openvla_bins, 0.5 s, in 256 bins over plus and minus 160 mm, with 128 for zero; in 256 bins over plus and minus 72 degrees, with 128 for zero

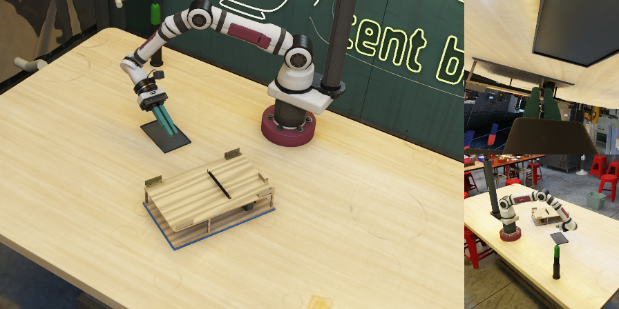R -179 -67 1925, 51 85 -17, 73 -31 61, 6. Camera 1301, 5 -75 -66

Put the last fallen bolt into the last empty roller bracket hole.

135 140 73 122 67 127 0
